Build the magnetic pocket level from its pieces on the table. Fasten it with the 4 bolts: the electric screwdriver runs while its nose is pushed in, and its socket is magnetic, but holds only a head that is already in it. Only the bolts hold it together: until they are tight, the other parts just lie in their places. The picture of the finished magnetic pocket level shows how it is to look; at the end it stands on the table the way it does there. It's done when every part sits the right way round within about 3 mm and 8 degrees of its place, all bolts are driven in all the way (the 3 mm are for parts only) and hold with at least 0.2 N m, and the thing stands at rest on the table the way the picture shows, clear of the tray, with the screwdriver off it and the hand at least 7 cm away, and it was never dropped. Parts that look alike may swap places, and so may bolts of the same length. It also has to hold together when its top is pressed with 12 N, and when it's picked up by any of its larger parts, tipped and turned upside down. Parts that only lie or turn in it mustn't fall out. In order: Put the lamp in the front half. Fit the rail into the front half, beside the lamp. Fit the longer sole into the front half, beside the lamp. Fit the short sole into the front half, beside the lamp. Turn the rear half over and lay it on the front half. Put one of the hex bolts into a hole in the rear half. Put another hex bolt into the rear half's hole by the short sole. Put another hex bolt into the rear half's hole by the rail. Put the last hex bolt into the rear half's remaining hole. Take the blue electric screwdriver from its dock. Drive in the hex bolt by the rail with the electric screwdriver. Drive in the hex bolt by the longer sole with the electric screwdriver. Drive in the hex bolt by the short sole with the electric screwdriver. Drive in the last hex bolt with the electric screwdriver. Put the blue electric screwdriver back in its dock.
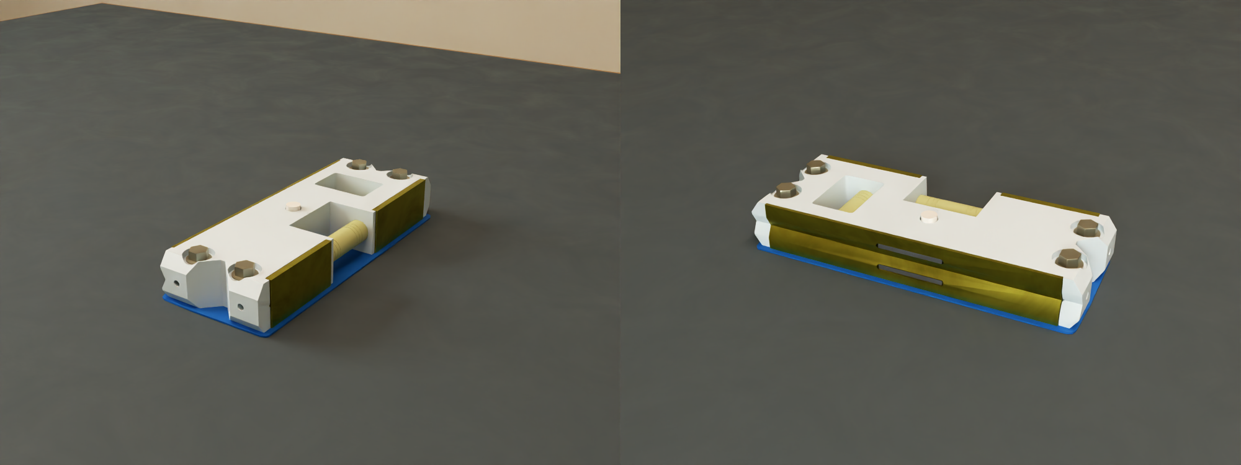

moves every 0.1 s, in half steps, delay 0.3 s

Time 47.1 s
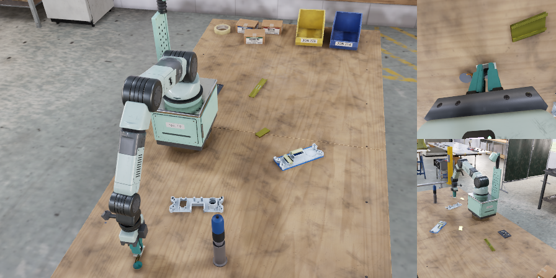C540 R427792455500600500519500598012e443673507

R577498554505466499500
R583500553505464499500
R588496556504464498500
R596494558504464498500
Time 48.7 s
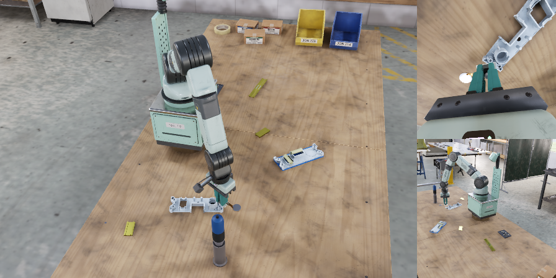C540 R501783498501600509427495568012e481650519

R585496557499468497500
R582496562499466497500
R578498569498464496500
R572498575498464496500
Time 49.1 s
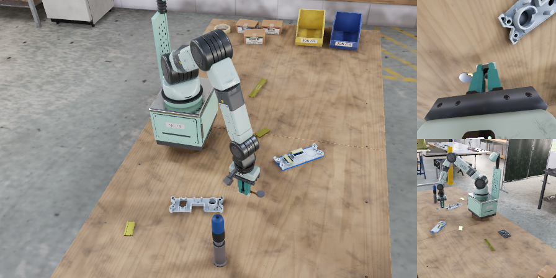C540 R521783509501600508413497548012e495649524

R568500577497466498500
R576500579497466498500
R579502574498466499500
R578504569498464499500
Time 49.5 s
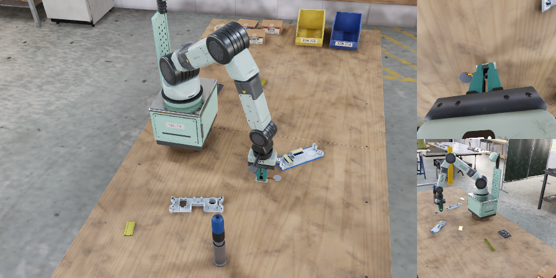C540 R537782524501600507403499524012e507648532

R577504566497464498500e557512557
R581506568497464498500
R583506567496464500500
R585506568494464499500
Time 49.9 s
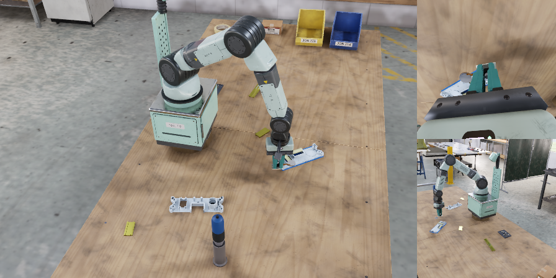C540 R554783540500600505400500497012e520649543

R577508559496468500500
R562510545498474499500
R538514527498484499500
R518518513
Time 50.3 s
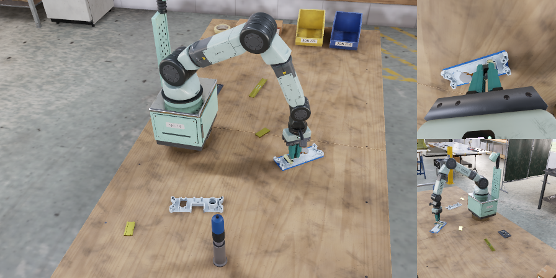C540 R572784555500600501404500470012e532653556

R505516503
hold
hold
hold
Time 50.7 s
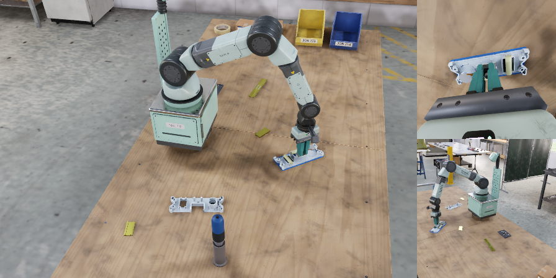C540 R579788559500600500408500461012e537658560

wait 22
R501504498
R501508498
R501512498498498499500
R503514499
